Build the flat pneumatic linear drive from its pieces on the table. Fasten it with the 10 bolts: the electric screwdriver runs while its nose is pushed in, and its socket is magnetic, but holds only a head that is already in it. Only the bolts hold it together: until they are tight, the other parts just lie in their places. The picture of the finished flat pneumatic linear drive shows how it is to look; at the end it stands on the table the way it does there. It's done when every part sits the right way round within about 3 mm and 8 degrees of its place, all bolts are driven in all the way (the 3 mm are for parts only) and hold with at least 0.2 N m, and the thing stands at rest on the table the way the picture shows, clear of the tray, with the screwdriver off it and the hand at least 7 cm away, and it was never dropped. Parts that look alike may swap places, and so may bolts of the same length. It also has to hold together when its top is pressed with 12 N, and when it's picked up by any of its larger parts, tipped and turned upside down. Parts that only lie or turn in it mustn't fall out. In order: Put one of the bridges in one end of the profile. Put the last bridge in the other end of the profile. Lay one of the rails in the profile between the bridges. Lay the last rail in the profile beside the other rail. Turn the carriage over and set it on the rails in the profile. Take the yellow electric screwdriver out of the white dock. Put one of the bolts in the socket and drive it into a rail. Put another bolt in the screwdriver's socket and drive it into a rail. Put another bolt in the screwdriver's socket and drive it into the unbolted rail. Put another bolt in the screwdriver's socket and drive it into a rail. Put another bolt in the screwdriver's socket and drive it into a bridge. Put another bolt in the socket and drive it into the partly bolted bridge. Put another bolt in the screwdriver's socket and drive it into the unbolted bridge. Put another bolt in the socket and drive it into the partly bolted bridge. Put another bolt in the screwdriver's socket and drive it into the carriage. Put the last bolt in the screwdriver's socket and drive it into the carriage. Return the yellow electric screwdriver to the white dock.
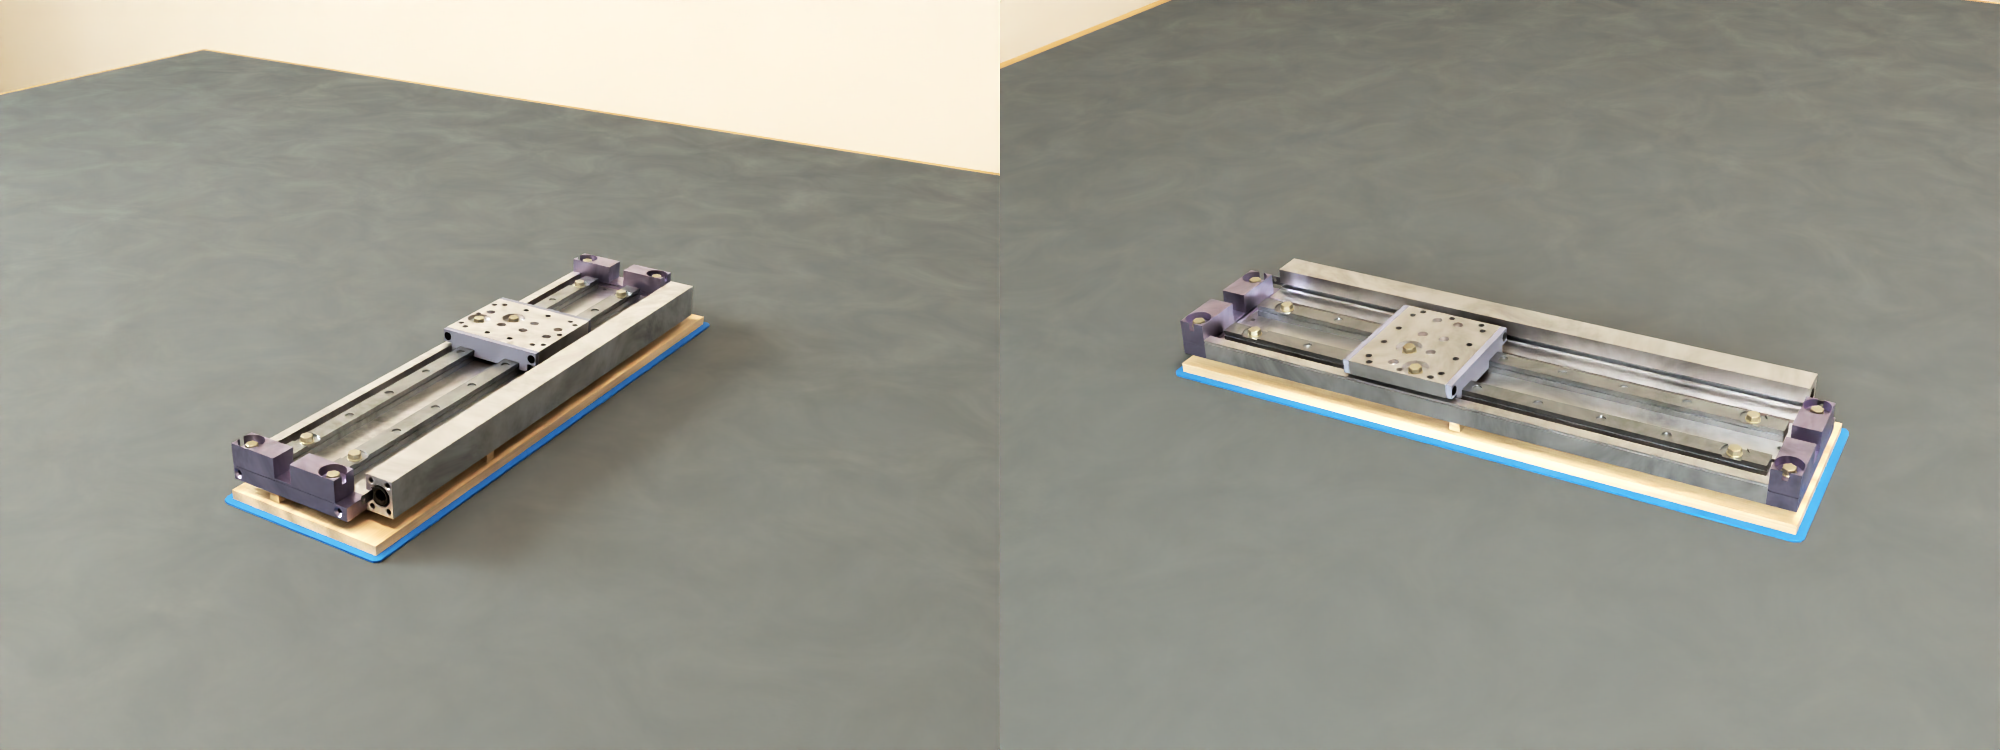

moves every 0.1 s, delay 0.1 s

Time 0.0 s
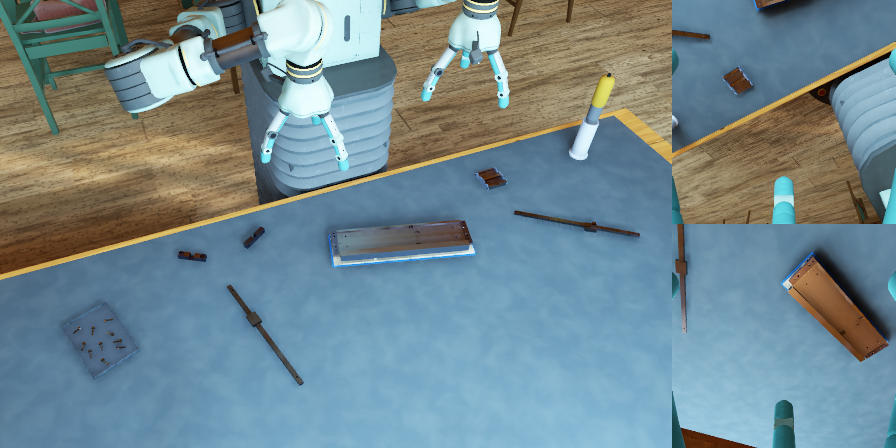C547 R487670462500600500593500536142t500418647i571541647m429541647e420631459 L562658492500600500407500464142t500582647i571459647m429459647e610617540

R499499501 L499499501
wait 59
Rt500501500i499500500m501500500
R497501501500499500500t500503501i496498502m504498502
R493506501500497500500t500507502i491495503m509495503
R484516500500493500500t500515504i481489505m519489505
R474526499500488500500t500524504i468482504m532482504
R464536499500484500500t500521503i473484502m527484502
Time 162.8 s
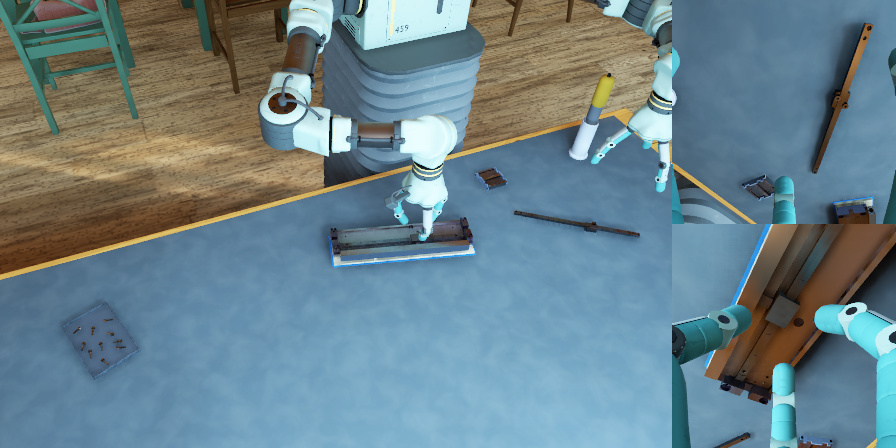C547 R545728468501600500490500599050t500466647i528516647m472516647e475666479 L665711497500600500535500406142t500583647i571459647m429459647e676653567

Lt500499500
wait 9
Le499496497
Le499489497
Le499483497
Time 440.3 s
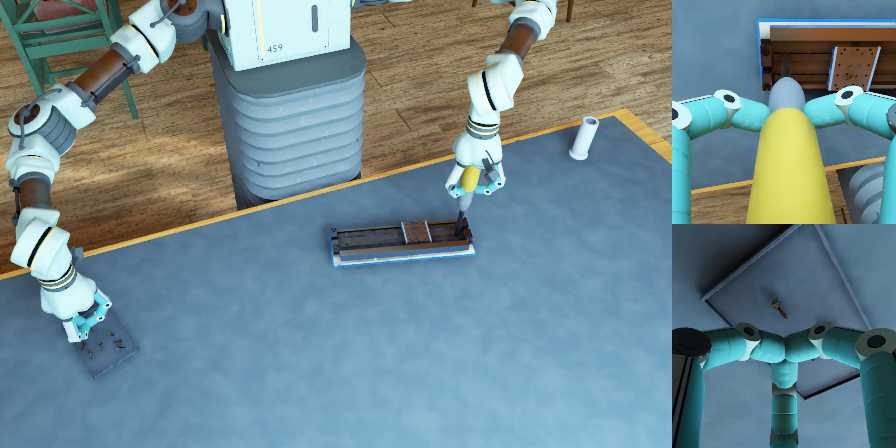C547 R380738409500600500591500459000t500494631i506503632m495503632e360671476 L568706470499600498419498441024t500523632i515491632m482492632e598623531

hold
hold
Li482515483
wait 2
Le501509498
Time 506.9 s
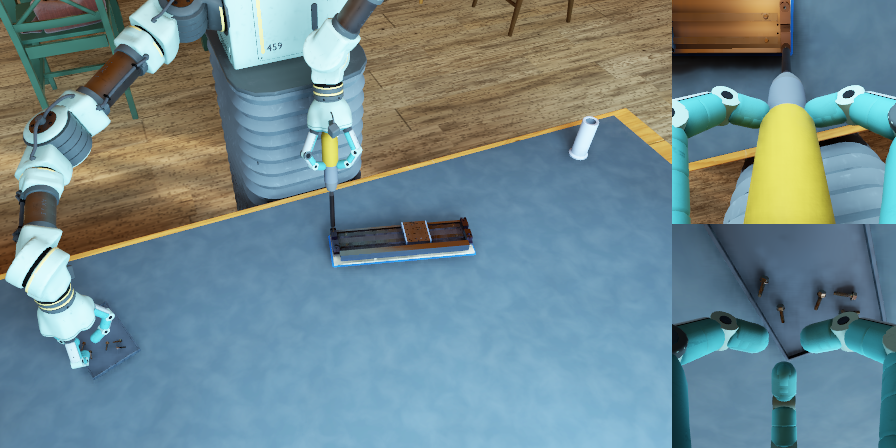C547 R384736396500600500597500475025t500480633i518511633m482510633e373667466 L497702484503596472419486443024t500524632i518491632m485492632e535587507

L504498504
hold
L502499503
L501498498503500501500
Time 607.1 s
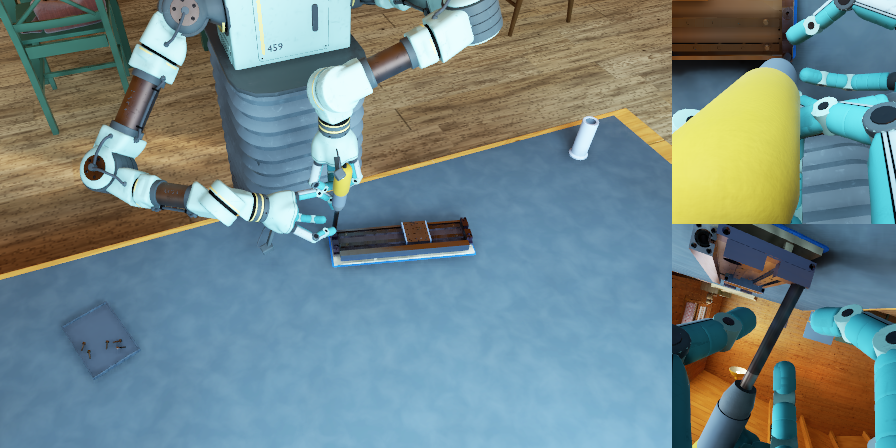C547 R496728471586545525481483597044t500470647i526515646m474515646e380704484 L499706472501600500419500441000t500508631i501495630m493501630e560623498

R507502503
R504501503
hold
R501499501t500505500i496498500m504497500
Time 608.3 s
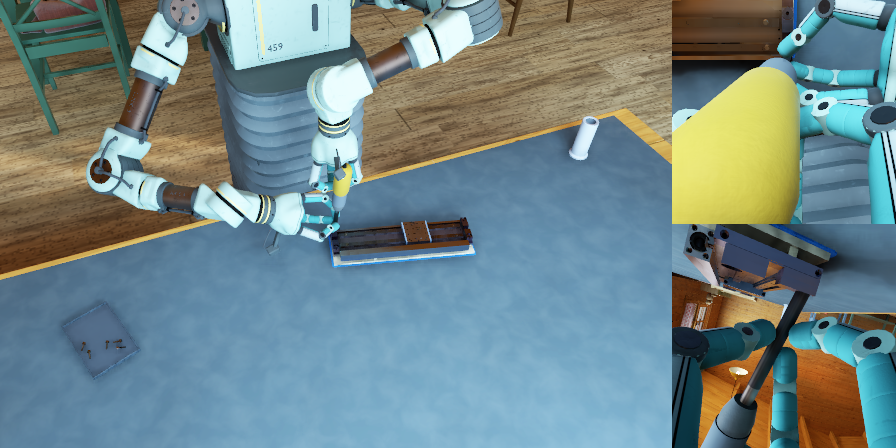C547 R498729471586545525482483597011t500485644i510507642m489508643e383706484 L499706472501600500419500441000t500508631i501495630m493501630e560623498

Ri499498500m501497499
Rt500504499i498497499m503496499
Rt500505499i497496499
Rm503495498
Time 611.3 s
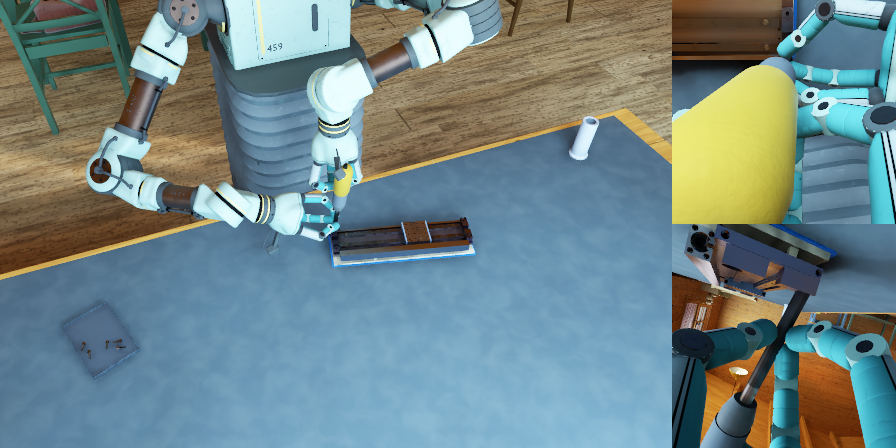C547 R498729471586545524482483597007t500486645i507506643m492507643e383705484 L499706472501600500419500441000t500508631i501495630m493501630e560623498

hold
hold
Rt500507497i500494499
hold
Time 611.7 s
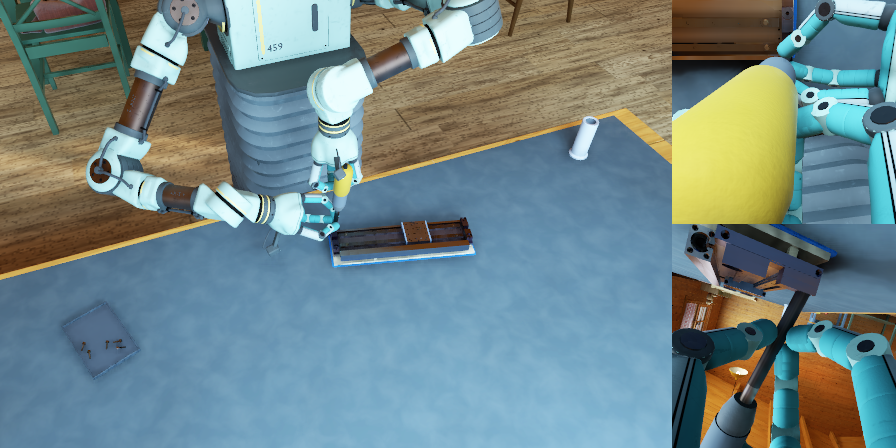C547 R498729471586545524482483597007t500486645i507506644m492507643e383705484 L499706472501600500419500441000t500508631i501495630m493501630e560623498

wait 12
Ri501494499
hold
hold
hold
Rm500493499
hold
hold
hold
Rm500493498
hold
hold
hold
hold
hold
hold
L501498502
L502497502i484512483m521508482
L503494503t500489492i488510487m517506486
L504491504t500496498i497505496m507501496
L504490505t500508502i512496502m493493501
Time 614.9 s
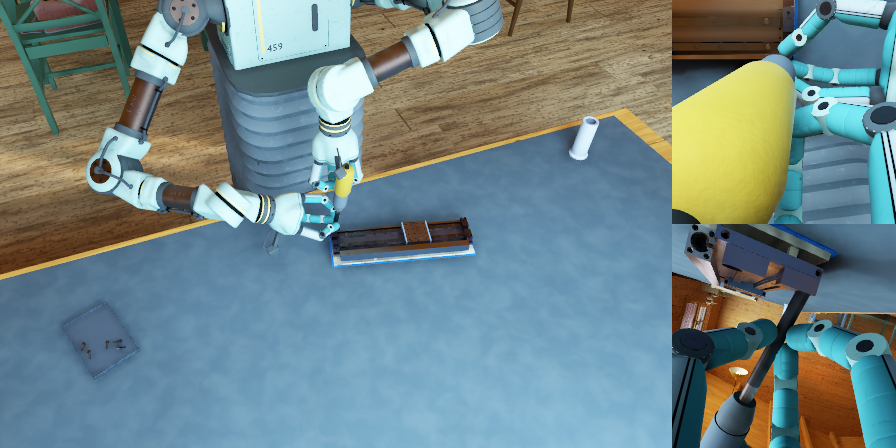C547 R498729471586545524482483597007t500486645i508506644m492507644e383705484 L500705473501600500419500441000t500509631i501495630m493501630e561622498

L504492504t500502502i508498503m497495502
L503494502t500509501i513496502m491491502
L502496501t500504501i507498502m496494502
L501497501t500510500i510496500m492493500
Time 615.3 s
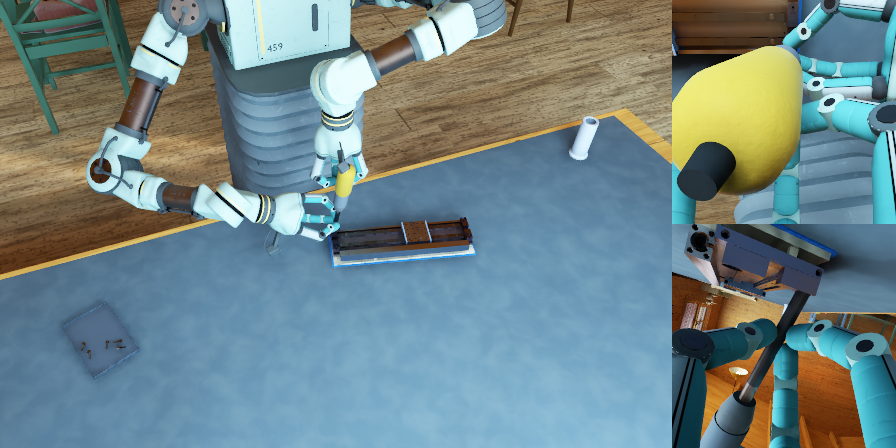C547 R498729471586545524482483597007t500486645i508506644m492507644e383705484 L501703474501600500419500441010t500514633i511493632m488495632e562621500

Lt500503500i504498500m496497500
Ri501494499 L501498501t500508500i507496500m492496500
L501498501t500513502i512493503m487493503
Lt500516508i519489513m482489513
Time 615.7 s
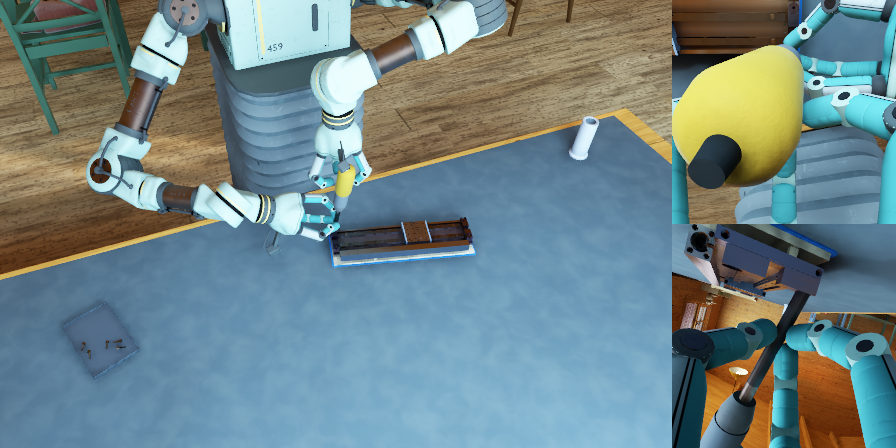C547 R498729471586545524482483597007t500486645i508506644m492507644e383705484 L501702473501600500419500441028t500522633i519489633m481489633e562620500

L500498501t500516513i514492513
Li509495509m491495509
Li503498503
Lt500502501m499500501
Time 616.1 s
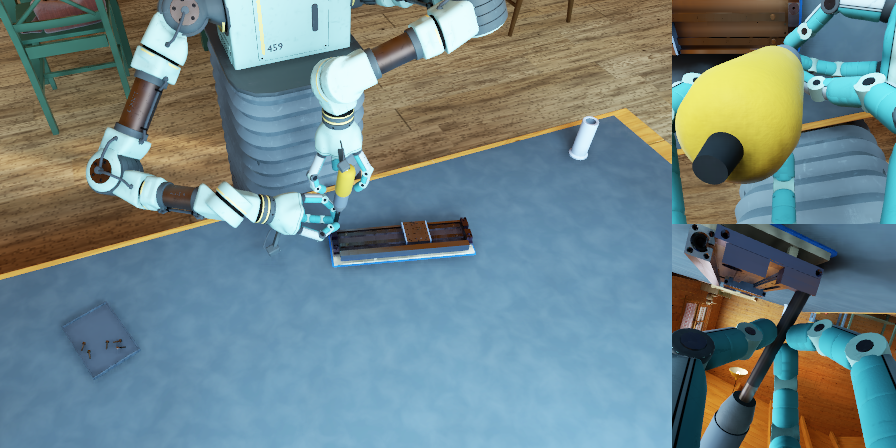C547 R498729471586545524482483597007t500486645i508506644m492507644e383705484 L501702473501600500419500441069t500542645i537479646m463478646e562620500

Lt500500499
Lt500501500
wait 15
Rm500494499
hold
hold
Rt500508496
hold
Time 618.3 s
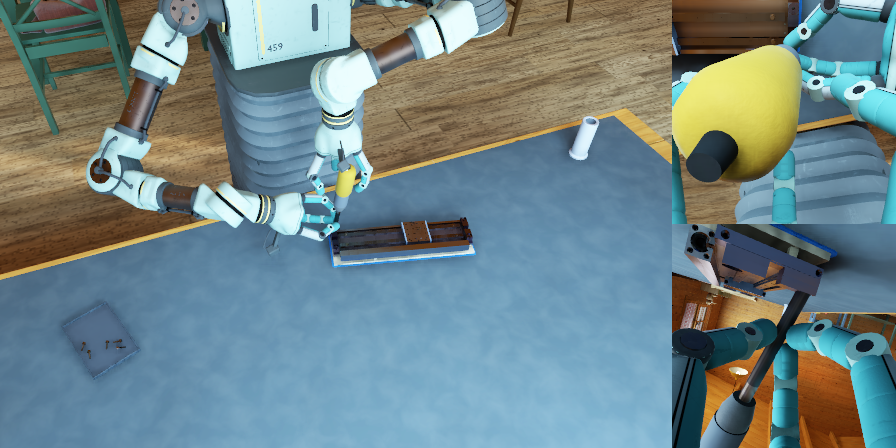C547 R498729471586545524482483597007t500486645i508506644m492507644e383705484 L501702473501600500419500441072t500544647i538478647m462478647e562620500

hold
Rt500507497
hold
hold
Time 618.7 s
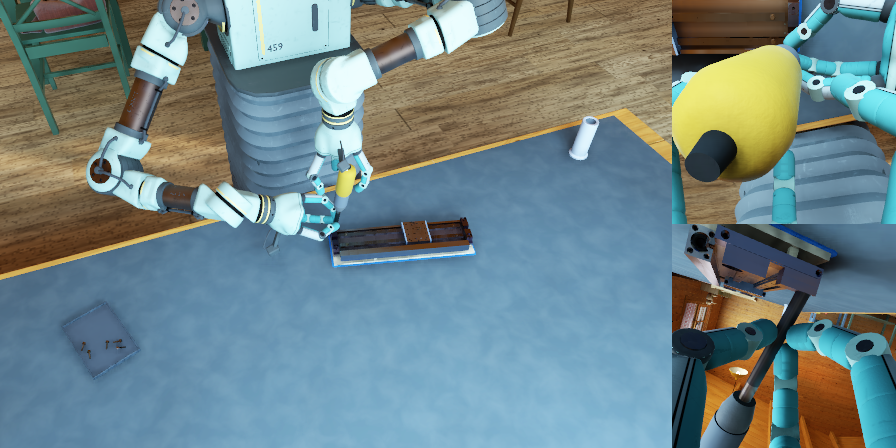C547 R498729471586545524482483597007t500486645i508506644m491507644e383705484 L501702473501600500419500441072t500544647i538478647m462478647e562620500

hold
hold
hold
hold
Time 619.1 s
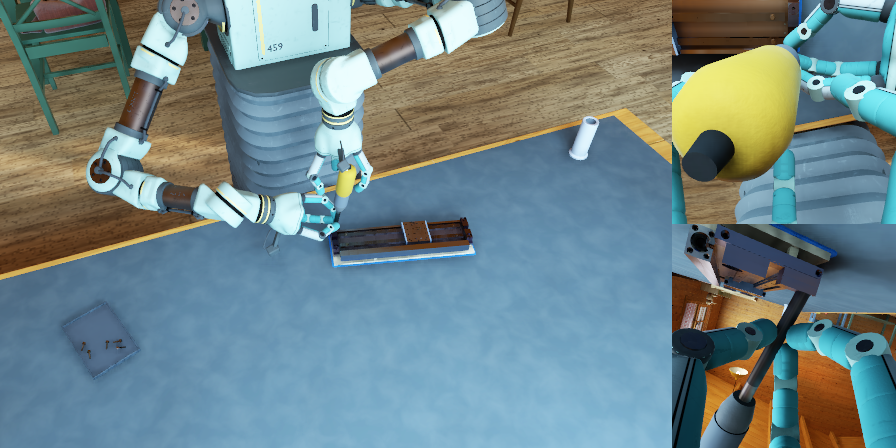C547 R498729471586545524482483597007t500486645i508506644m491507644e383705484 L501702473501600500419500441072t500544647i538478647m462478647e562620500

Rm500493498
hold
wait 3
L501499500501500501500
L502499498502500502500
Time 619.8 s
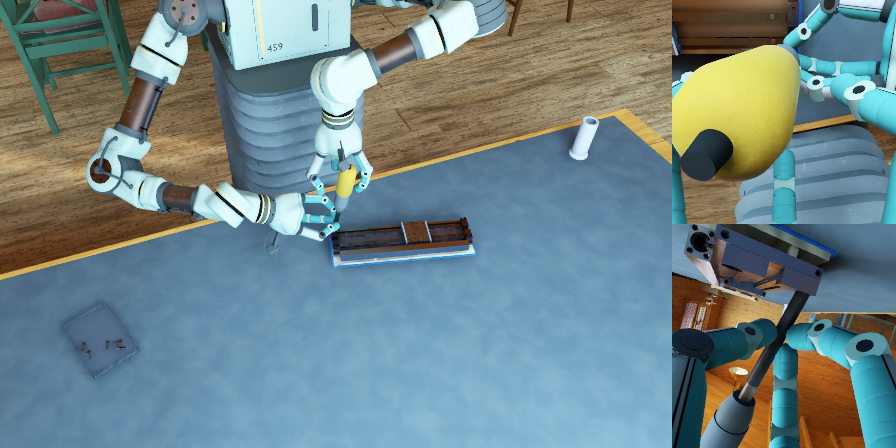C547 R498729471586545524482483597007t500486645i508506644m491506644e383705484 L501702473501600500419500441072t500544647i538478647m462478647e562620500

L504499494504500504500
L505498489507500506500
L505498486509500507500
L505498484510500507500
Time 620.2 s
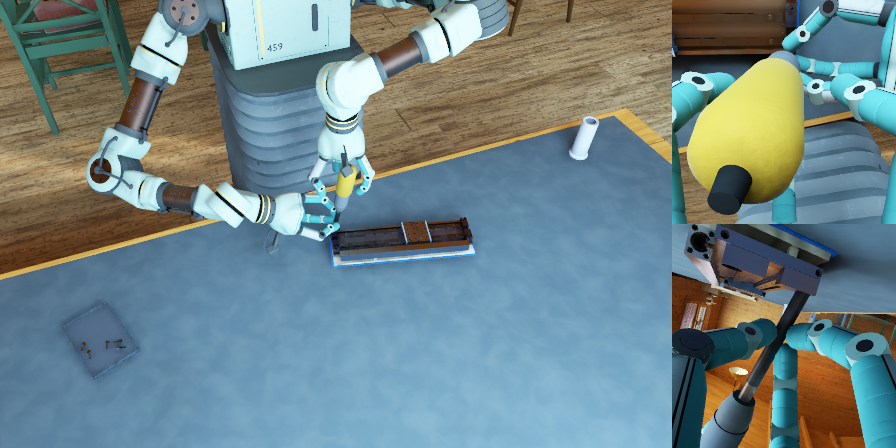C547 R498729471586545524482483597007t500486645i508506644m491506644e383705484 L502702471496600505419500441072t500544647i538478647m462478647e564622500

Rm501494498 L504498486509500507500
L503497490506500505500
L502498495504500504500
hold
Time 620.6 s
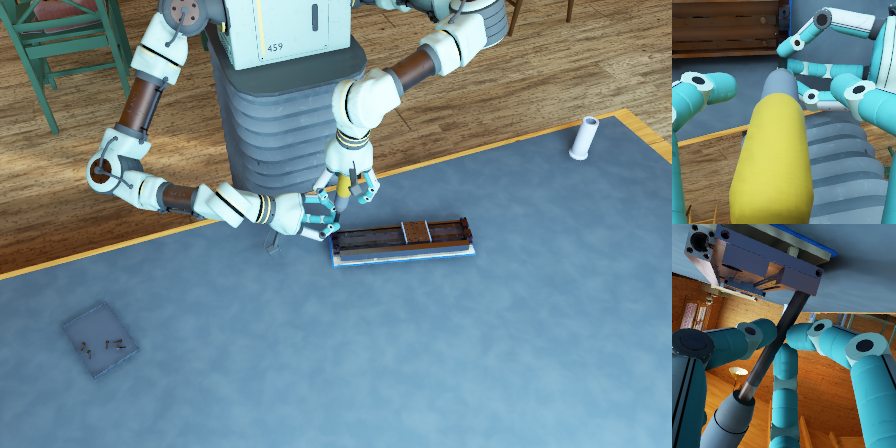C547 R498729471586545524482483597007t500486645i508506644m491506644e383705484 L503701466488598516419500441072t500544647i538478647m462478647e564626499

hold
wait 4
Ri500493498
hold
hold
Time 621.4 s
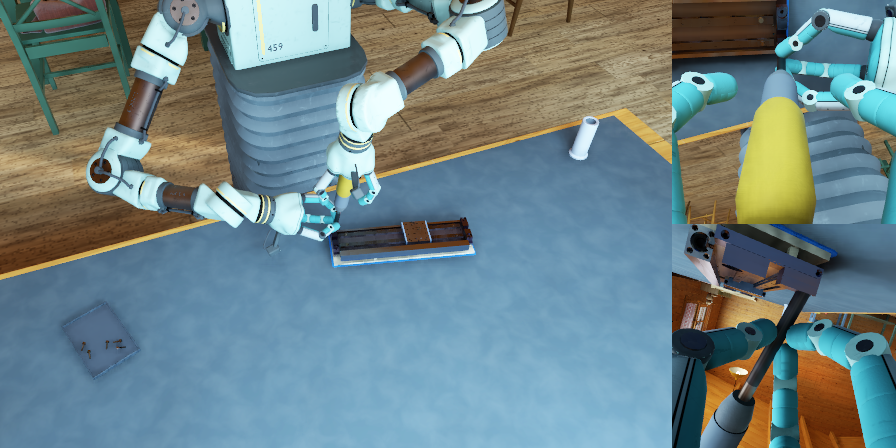C547 R498729471586545524482483597007t500486645i508506644m491506644e383705484 L503701465486597518419499441072t500544647i538478647m462478647e564627499

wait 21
Lt500498500i498501500m502501500
L501499501t500495499i493504499m507504499
L501500501t500489498i486508497m514508497
L501502501t500481495i477513492m523513492
L501503501t500484495i480511492m520511492
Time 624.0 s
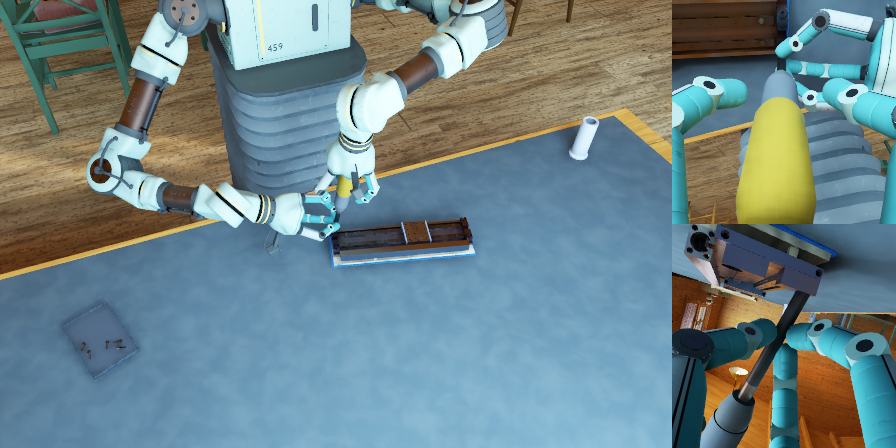C547 R498729471586545524482483597007t500486645i508506644m491506644e383705484 L503701465486597518419500441051t500535645i528484645m472484645e564627499

L501502501t500484492i481511489m519511489
Rt500507497 L501501501t500515502i513492500m487492501
Lt500513496i513490493m485490494
Rm501495498 Lt500515497i518488496m481487497
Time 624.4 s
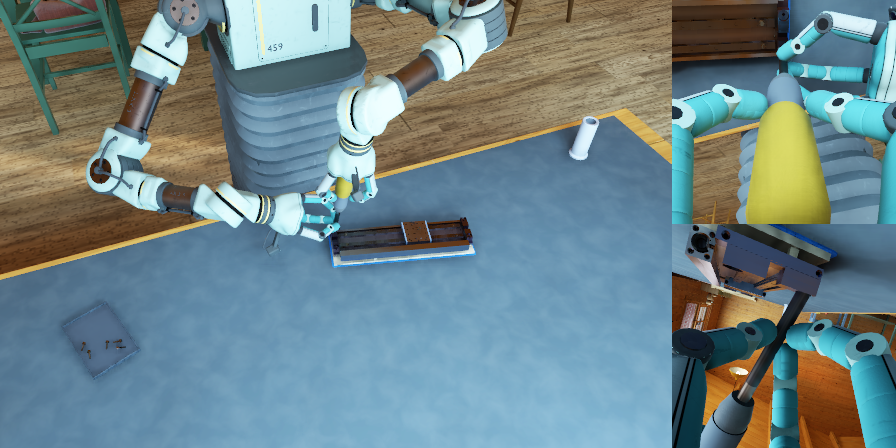C547 R498729471586545524482483597007t500485645i508506644m491506644e383705484 L503703465486597518419499441038t500530642i523488640m478488640e564627499

Lt500505498i508495500m491494500
Lt500502501m497498503
Li499501503
Lt500497498i497502499m504502499
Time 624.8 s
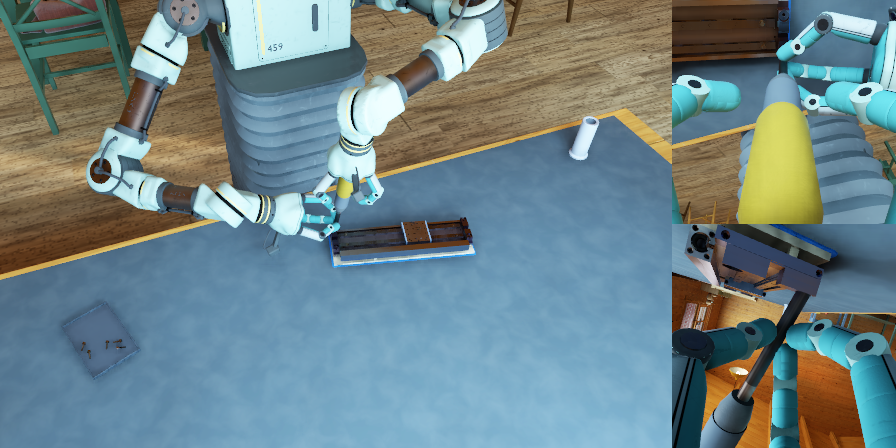C547 R498729471586545524482483597007t500485645i508506644m491506643e383705484 L504703465486597518419499441063t500539639i534480639m465480639e564628499

Lt500496499i494504498m506504498
L500500502t500494499i491505497m509505497
Lt500494499i491505497m509505497
hold
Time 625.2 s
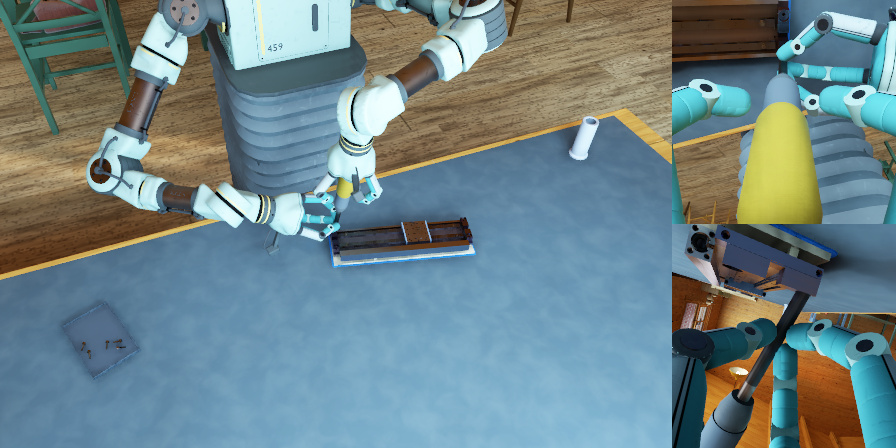C547 R498729471586545524482483597007t500485645i508506644m491506643e383705484 L503703465486597518419499441048t500533638i527484637m473484637e564628499

Lt500504499i506497501m494497501
hold
hold
hold
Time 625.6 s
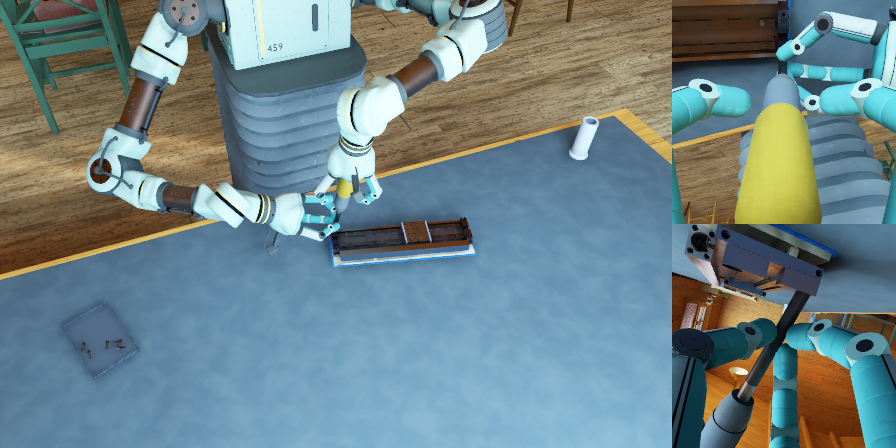C547 R498729471586545524482483597007t500485645i508506644m491506643e383705484 L503703465486597518419500441053t500535637i530483637m470483637e564628499

L501500502
hold
hold
L500499501
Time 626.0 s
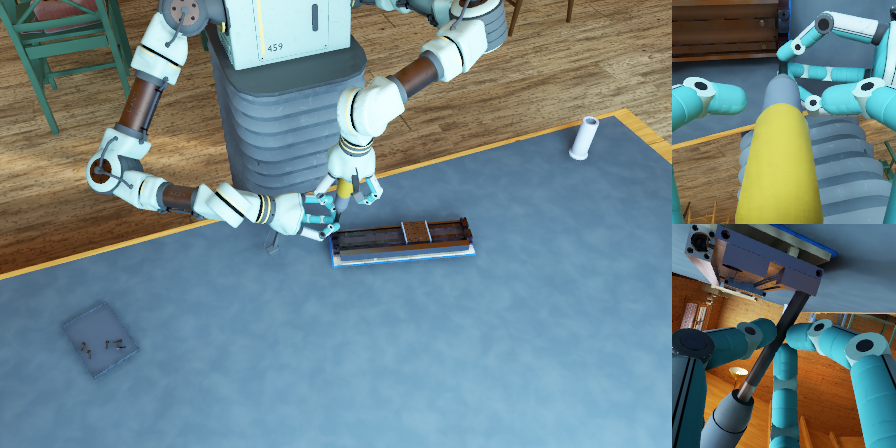C547 R498729471586545524482483597007t500485645i508506644m491506643e383705484 L504703465486597518419500441056t500536637i531482637m469482637e564628499

hold
Rm500495499
hold
hold
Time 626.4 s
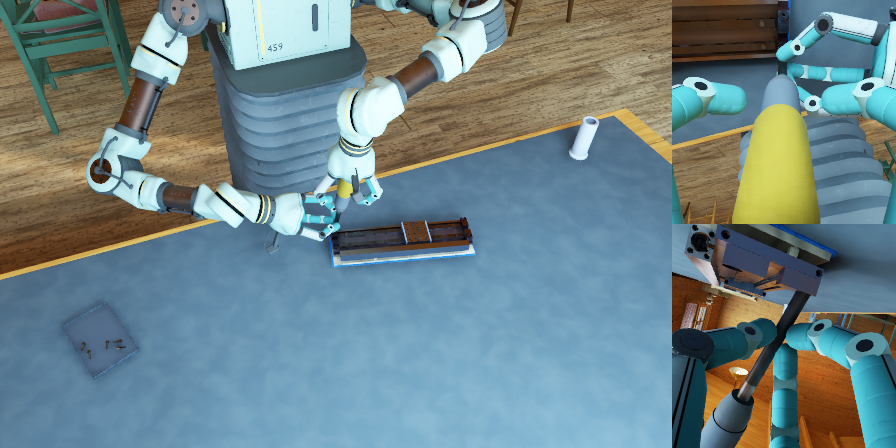C547 R498729471586545524482483597007t500485645i508506644m491506644e383705484 L503703465486597518419500441056t500536637i531482637m469482637e564628499

hold
Lt500497498i496502496m504502496
Rt500508496 Lt500493496
Rt500506498i495496497m505497498 Li496502496m504502496
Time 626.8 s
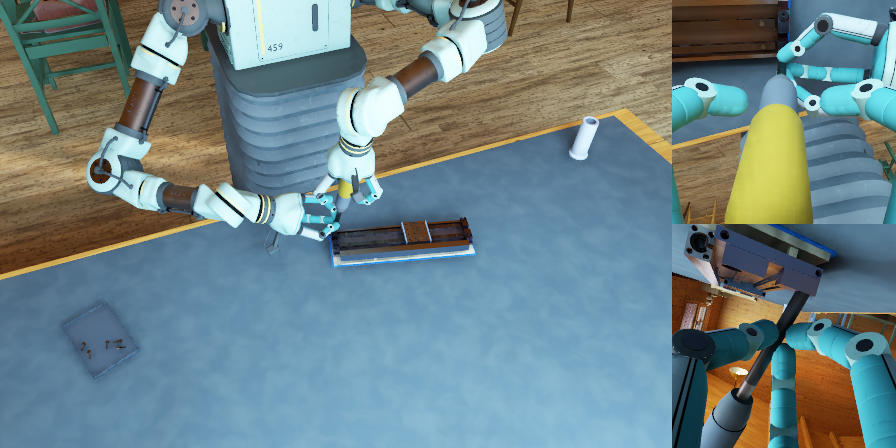C547 R498729471586545525482482597006t500487645i508506644m491504643e383706484 L503703465486597518419500441051t500534636i529483635m471483635e564628499

Rt500502500i497498499m503499499 Lt500498498i500500499m504502499
Ri498498499m503499499 Li501500500
Rt500501500i498497499m503498498 Lt500500499m502501500
Rt500502499i497497498m504497498 Lt500498500
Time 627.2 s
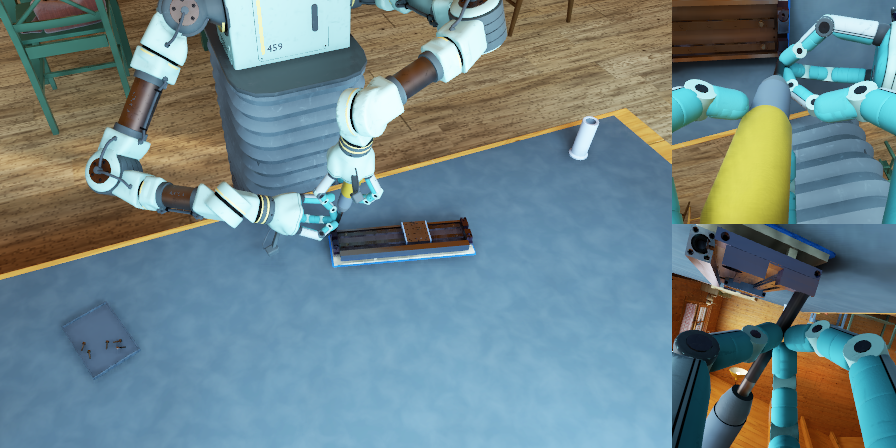C547 R498729471586545524482482597002t500490644i507505643m492505644e383705484 L503703465486597518419500441046t500530633i529483634m475485633e564628499

Lt500501501i497502499m502501499
Lt500497499i490506496m508505496
Rm504497497 Lt500492496i484510492m514508492
Rt500502499 Lt500493497i486508493m511506494
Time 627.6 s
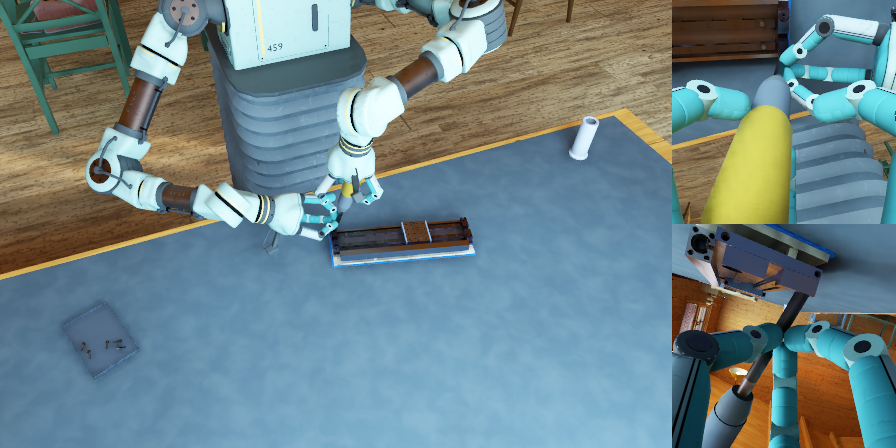C547 R498729471586545524482482597002t500491643i506506643m493505644e383705484 L503703465486597518419499441039t500528632i526485633m480488631e564628499

Lt500491496i483509490m513507491
Lt500492497i481509489m515507490
Li481508488
R503499502 Lm515504490
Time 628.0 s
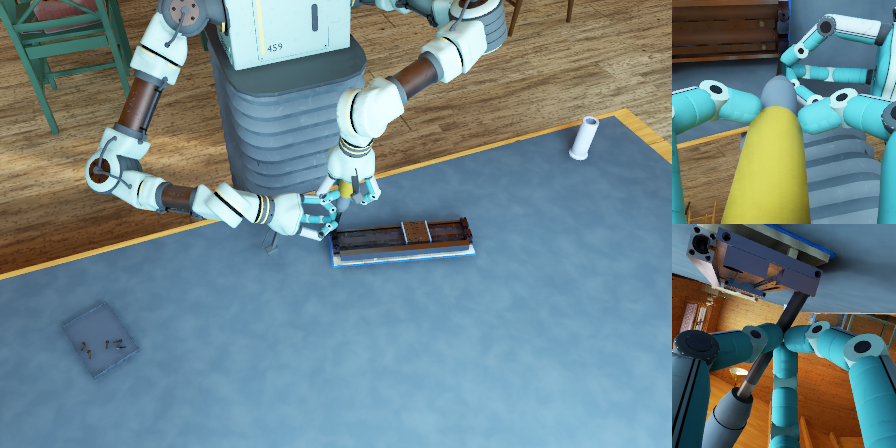C547 R498729470586545524482483597002t500490643i506506643m493505643e383705484 L503704465486597518419500441027t500519628i524489632m482494629e564628499

hold
Lt500497498
Lm516504490
hold
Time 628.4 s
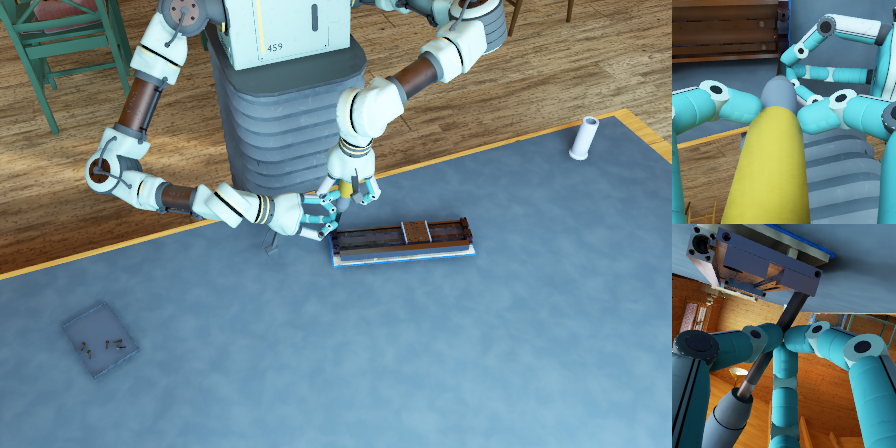C547 R498729470586545524482483597002t500490643i506506643m493505643e383705484 L503704465487597518419500441027t500518628i524489631m482494629e564628499

hold
Lm516503491
hold
hold
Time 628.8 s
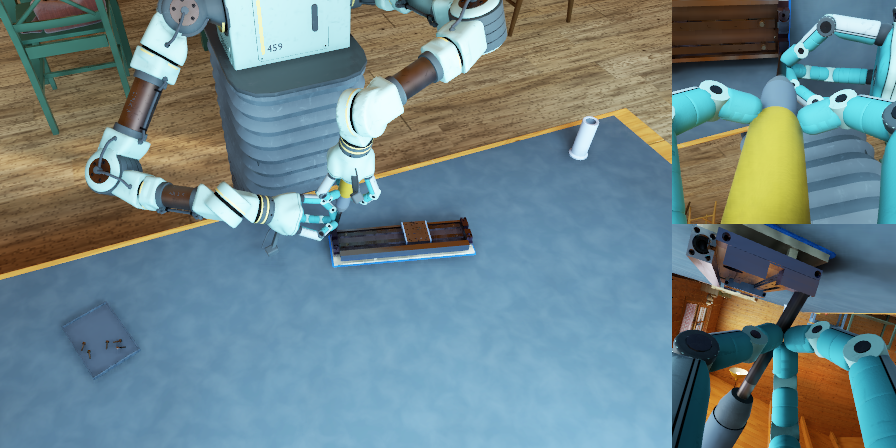C547 R498729470586545524482483597002t500490643i506506643m493505643e383705484 L503704465487597518419500441027t500518628i524489631m482494629e564628499

Lm516503490
hold
hold
hold
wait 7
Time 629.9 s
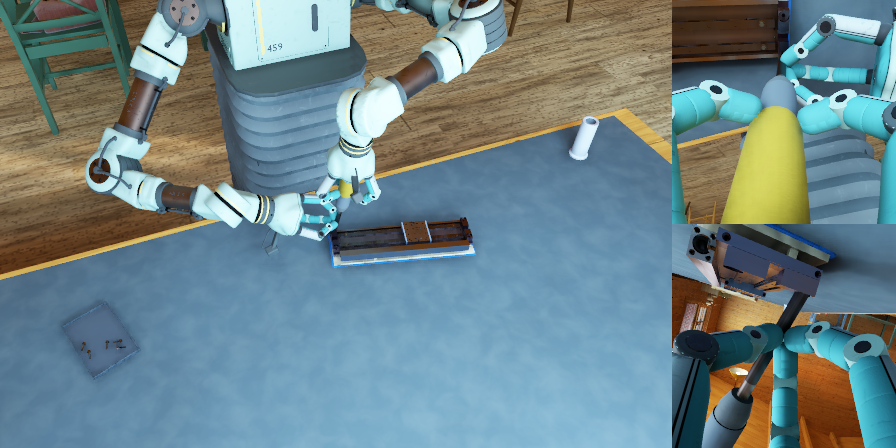C547 R498729470586545524482483597002t500491643i506506643m493505643e383705484 L503704465486597518419500441027t500518628i524489631m482494629e564628499

hold
hold
hold
hold
Lm516502490
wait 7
Lm517502490
hold
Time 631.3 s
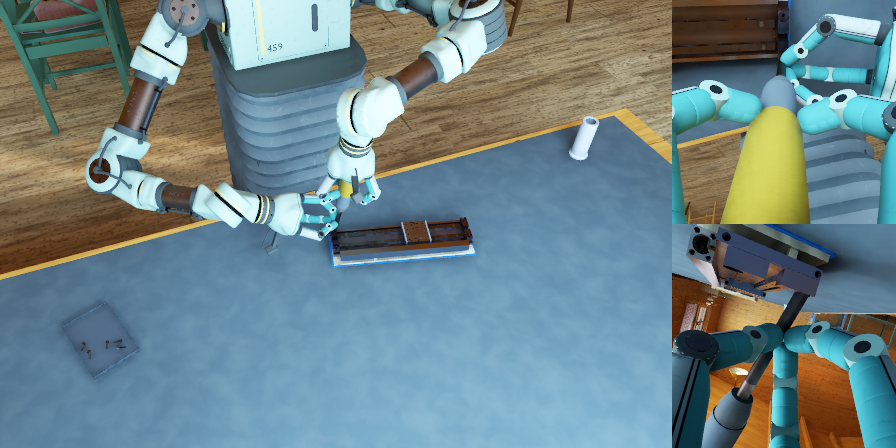C547 R498729470586545524482483597002t500491643i506506643m493505643e383705484 L503704465486597518419500441027t500518628i524489631m482494629e564628499

Lt500498499
Li481507489
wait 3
Rt500499500i500498499m501498499
R502498502t500496502i505500501m497501501
R502498503t500484503i515507503m486507503
